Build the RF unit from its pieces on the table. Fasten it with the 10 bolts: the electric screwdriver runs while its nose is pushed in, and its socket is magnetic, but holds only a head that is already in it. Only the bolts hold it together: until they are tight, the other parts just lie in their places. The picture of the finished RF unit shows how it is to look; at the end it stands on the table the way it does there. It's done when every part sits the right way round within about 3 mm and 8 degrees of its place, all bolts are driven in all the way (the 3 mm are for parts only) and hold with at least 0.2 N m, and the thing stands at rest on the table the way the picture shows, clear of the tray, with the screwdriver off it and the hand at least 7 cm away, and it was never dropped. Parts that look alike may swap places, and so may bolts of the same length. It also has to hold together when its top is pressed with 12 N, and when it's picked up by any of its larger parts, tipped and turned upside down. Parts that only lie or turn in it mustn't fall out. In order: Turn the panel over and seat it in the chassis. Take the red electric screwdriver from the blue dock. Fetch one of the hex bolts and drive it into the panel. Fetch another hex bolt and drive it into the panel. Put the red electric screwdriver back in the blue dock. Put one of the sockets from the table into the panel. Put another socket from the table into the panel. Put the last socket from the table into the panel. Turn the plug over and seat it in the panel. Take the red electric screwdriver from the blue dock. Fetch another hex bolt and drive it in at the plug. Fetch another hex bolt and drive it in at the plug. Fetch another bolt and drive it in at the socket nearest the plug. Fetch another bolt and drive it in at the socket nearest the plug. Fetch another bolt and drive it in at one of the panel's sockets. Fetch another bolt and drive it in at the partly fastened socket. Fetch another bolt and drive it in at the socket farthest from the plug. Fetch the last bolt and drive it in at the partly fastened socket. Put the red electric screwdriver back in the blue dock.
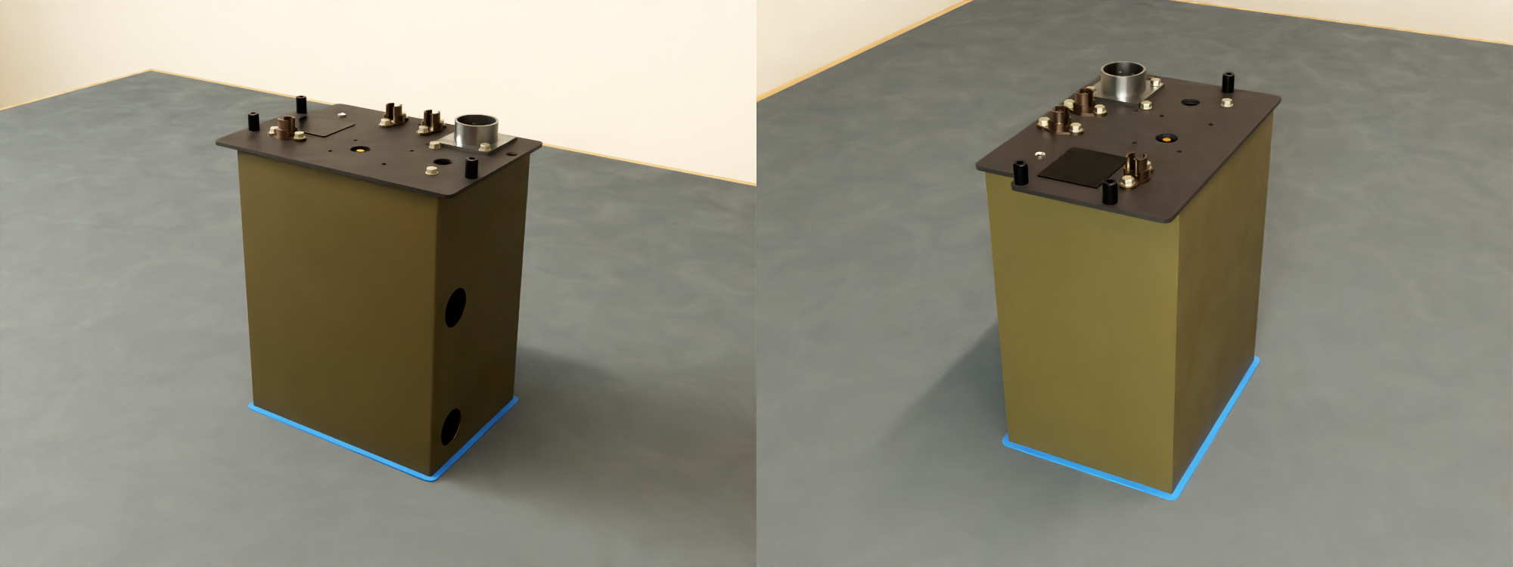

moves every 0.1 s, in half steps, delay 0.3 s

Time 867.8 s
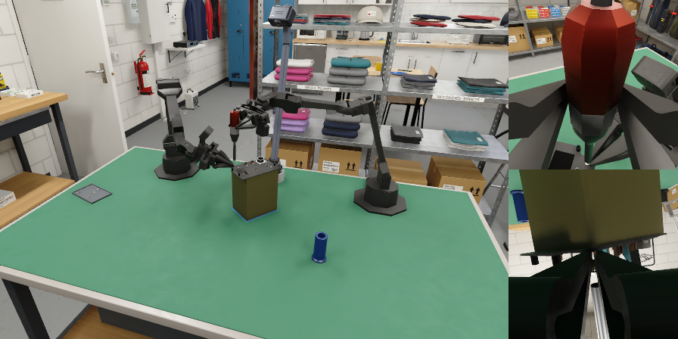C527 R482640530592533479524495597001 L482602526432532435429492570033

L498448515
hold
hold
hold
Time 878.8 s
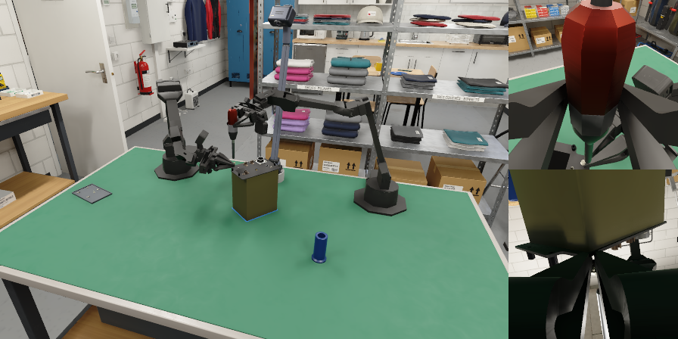C527 R483640531596516478523495597001 L480601528431534435430494571033

L524452488
L525452485
L525450485
L522448485
L520446487
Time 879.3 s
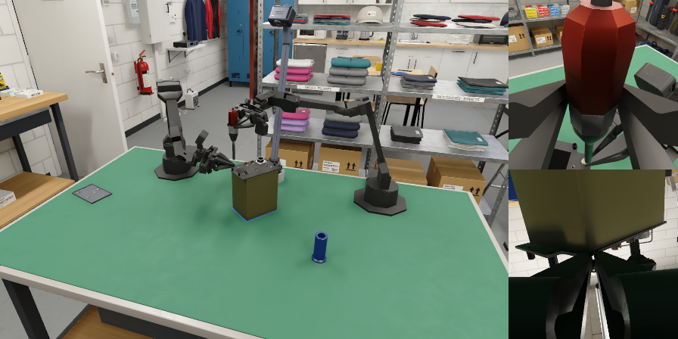C527 R483640531596516478523495597001 L481602528432534435430494571033

L517446489
L517450489
L517454489
L516452485
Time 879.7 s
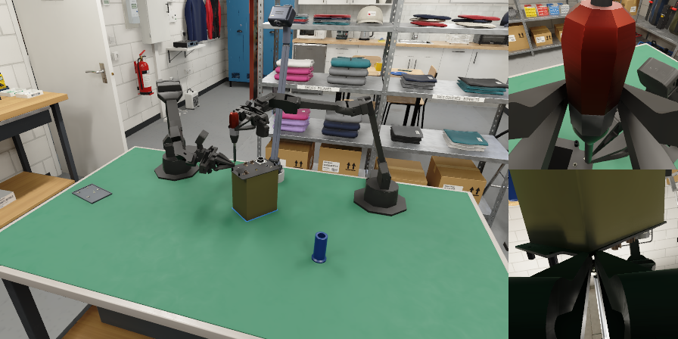C527 R483640531596516478523495597001 L482604528431534435430494571033

L512450483
L512448481
L512448481
L512450489
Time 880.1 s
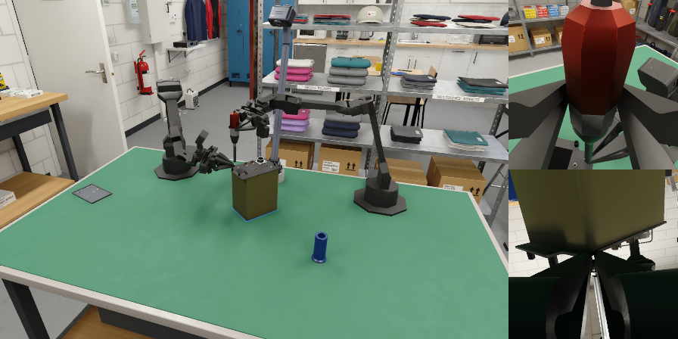C527 R483640531596516478523495597001 L482604527431533435430493571033

L511454498
L511454500
hold
hold
hold
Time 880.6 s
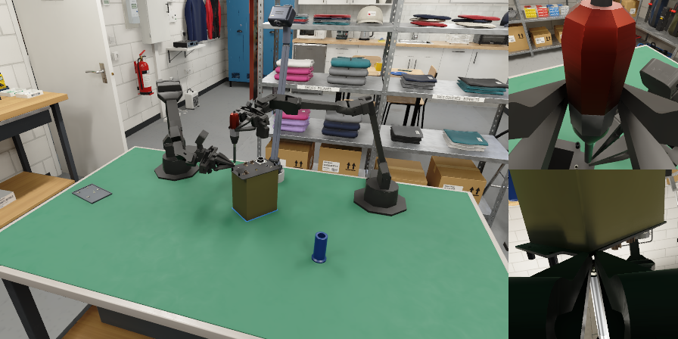C527 R483640531596516478523495597001 L482604527431533435430493571033

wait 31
L510454499
L512454495
L509454492
L505458493
L500464497
L499466496
hold
L500464497
L501464499
L504458496
